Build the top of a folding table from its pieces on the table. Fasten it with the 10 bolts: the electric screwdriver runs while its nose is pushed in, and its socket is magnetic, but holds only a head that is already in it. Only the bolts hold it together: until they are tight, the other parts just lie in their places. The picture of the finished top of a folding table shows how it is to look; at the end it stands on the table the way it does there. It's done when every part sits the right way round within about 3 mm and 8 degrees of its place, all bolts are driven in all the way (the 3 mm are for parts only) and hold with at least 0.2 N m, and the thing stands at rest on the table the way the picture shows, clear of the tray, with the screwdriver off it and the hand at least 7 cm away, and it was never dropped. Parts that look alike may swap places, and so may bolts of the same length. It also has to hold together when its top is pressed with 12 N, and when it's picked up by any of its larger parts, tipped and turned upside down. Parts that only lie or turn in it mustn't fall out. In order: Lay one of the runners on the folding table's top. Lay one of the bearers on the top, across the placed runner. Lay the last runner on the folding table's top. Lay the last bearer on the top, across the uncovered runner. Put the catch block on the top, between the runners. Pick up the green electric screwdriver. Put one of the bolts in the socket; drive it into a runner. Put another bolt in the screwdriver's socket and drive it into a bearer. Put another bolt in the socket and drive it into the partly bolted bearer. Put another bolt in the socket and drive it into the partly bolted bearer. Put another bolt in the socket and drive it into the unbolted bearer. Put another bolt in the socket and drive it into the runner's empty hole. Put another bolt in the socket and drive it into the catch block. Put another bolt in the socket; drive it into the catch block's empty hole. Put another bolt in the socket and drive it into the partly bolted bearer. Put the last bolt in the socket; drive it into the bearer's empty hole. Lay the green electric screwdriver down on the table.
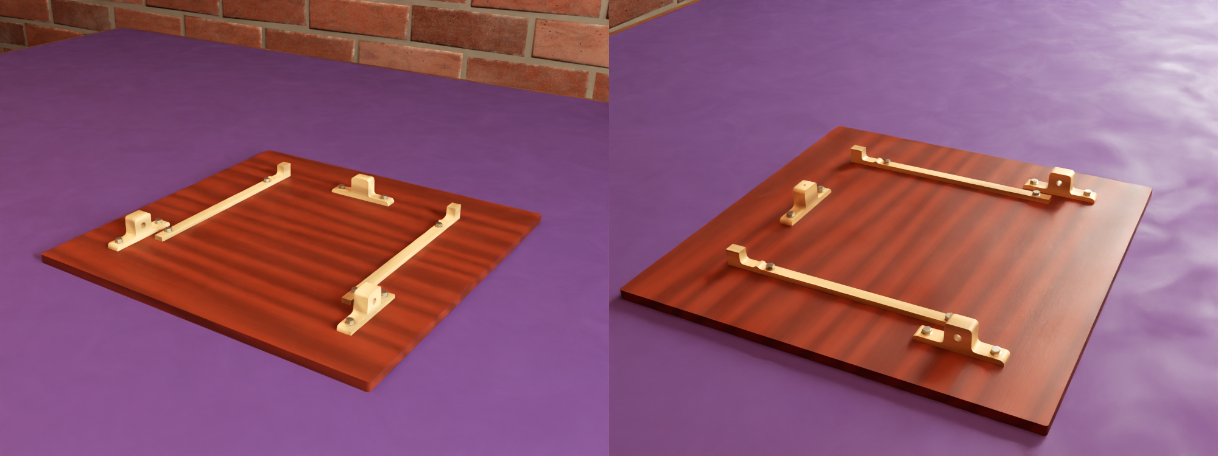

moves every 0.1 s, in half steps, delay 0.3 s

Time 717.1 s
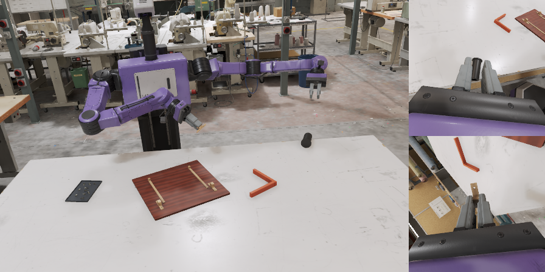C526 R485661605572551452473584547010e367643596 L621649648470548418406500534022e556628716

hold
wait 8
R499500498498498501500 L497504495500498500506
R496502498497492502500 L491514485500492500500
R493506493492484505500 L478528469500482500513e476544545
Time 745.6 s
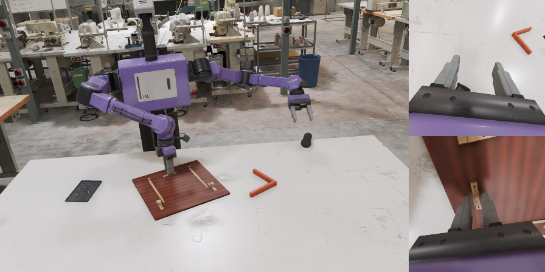C526 R447695570500600502546501411022e372610593 L597664613499553415400503503062e547643727

R483448511 L427516477537526477500
R472454515 L427516477538524478500
R461464517 L429514476538524478500
R456474520 L430516478538524478500
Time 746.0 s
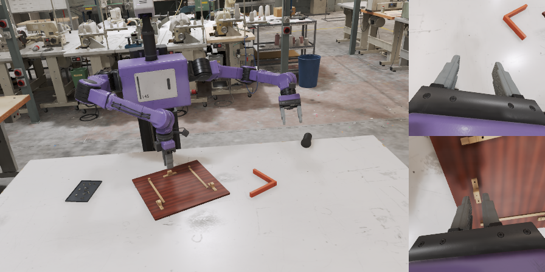C526 R447688570500600502546501411022e370606593 L584666609496569427402513517062e551636724

R453484520 L430516478538526478500
R456490520 L431516479540526477500
R459492521 L430514478539526476500
R464492518 L430516478539524476500
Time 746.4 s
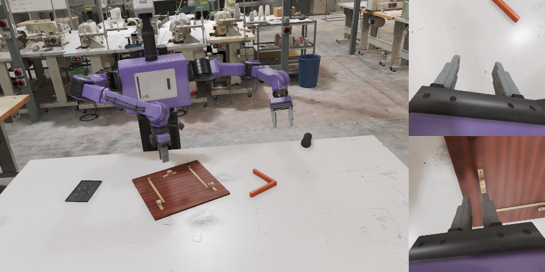C526 R441683573500600501546501411022e363602594 L573668605496582443408519533062e555628717

R467494516 L430516475537524477500
R471496513 L430514475538524478500
R477496512 L432514474538524478500
R480496510 L432512474538524478500
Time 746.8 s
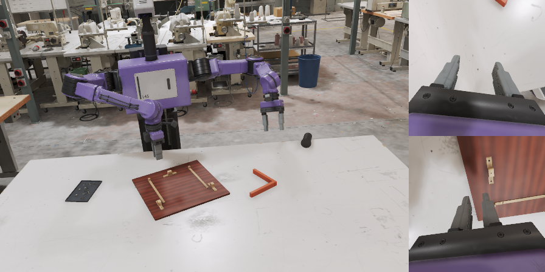C526 R435681576500600501546501411022e357600595 L562671602501592462416521550062e559620705

R485496507 L433510476537524477500
L433510476537524477500
R495498503 L435508475537526477500
L435508475538526478500
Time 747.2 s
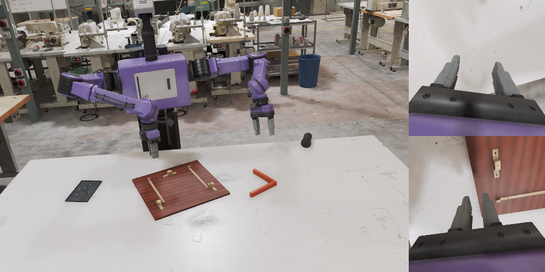C526 R431681578500600501546501411022e353600596 L551673598509598481426519564062e559611689

R498500501 L435508475538524478500e454462385
L434506477538524478500
L434506477536524478500
L440504479532522480500
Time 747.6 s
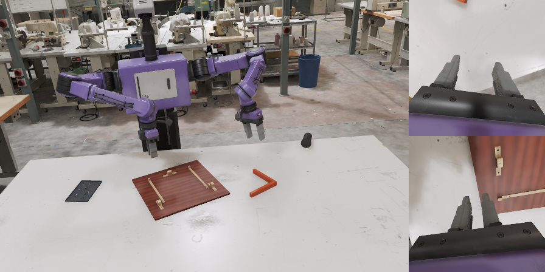C526 R430680578500600502546501411022e353599596 L541675594520598500437513577062e554603671

L448504481529520482500
L460502485524516485500
L471502487517512489500
L481500493
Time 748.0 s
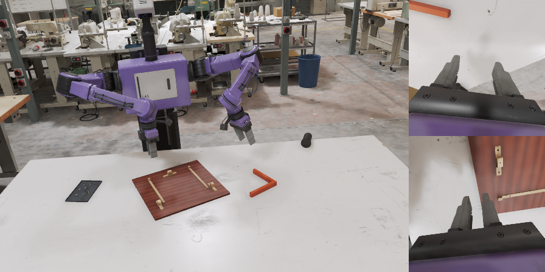C526 R430680578500600502546501411022e353600596 L530676591533593516449503586062e544598655

L491500496505504497500
hold
hold
hold
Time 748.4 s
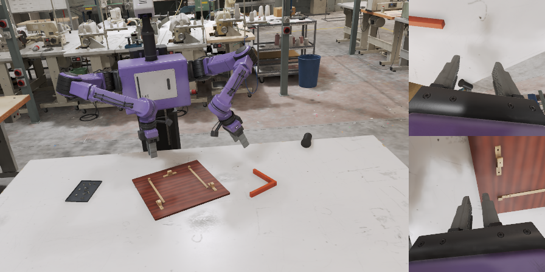C526 R430680578500600502546501411022e353600596 L527676589538590521454498589062e539597649

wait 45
R503500501 L501500502 B500500503
R507500500500498500500 L504500507500498500500 B500500509
R515500502500496500500 L513500513500496500500 B500500516
R523500502500494500500 L521500522500494500500 B500500522
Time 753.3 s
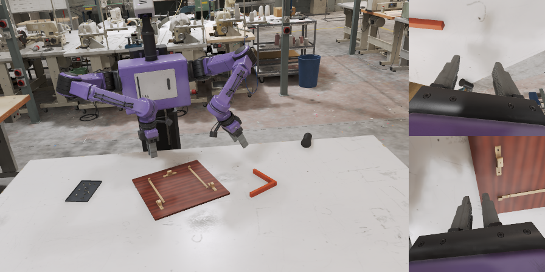C526 R430680578500600502546501411022e353600596 L527676589539590522454498589062e539597649

R528500504500492500500 L526500526500492500500 B500500528
R529500505500492500500 L526500531500492500500 B500500533
R530498507500492500500 L525500529500492500500 B500500539
R529498505500494500500 L523500530500494500500 B500500544
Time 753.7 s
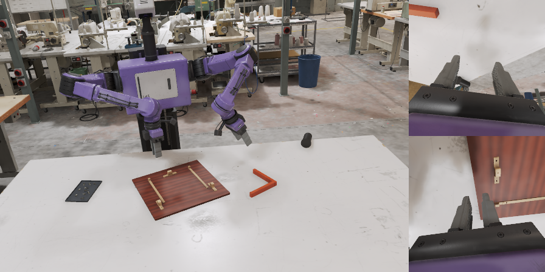C526 R438680579500600502552501415022e362600592 L534677596537590524448498586062e543597658

R529498508500492500500 L522500531501494502500 B500500550
R529500508 L520500532500492500500 B500500554
R527500509500492500500 L517498532500492500500 B500500559
R525500510500494500500 L515498531500492500500 B500500564
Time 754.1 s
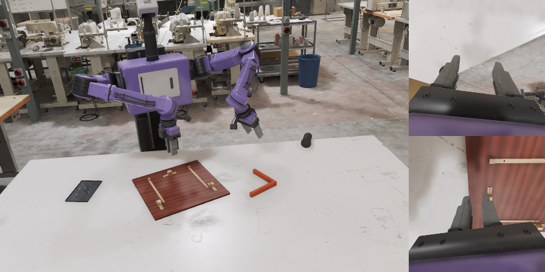C526 R457680583500600502565502424022e380600585 L548677615533590530436498576062e549597678

R522500512500494500500 L513500529500494500500 B500500568
R520500513500494500500 L512500530500494500500 B500500572
R517500513500494500500 L508500528 B500500575
R517498513500494500500 L507498526500496500500 B500500578
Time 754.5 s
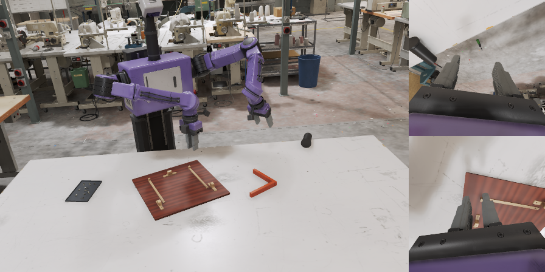C526 R480680593499600502580502440022e405600580 L563676643525590536420498561062e552597706

R515498512 L503500524500496500500 B500500581
R512498511499496498500 L502500522500496500500 B500500583
R509500511 L501500521500496500500 B500500585
R508500509499496498500 L499498517500496500500 B500500587
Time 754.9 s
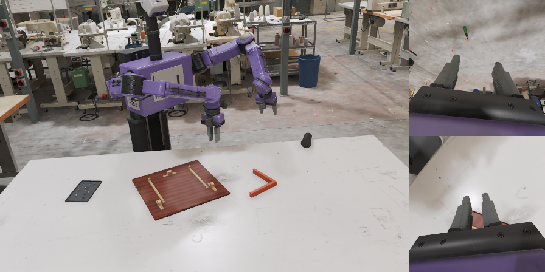C526 R504680610498600502592502461022e434600581 L572676680516590541408498539062e546597739

R506500510 L498498515 B500500589
R504498510 B500500589
R503498508500498500500 L498500508500498500500 B500500589
B500500589
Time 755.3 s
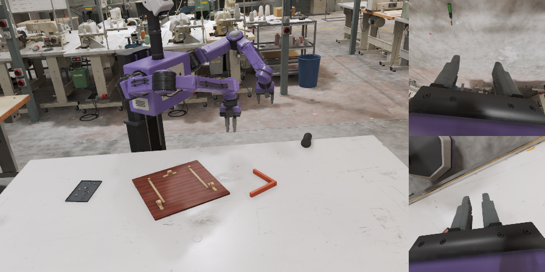C526 R524681635498600501599502487022e464601589 L571677721504590544401498513062e530597771

B500500588
R499500498 B500500587
R498500497 L501498497 B500500586
R499500494 L501498494 B500500584
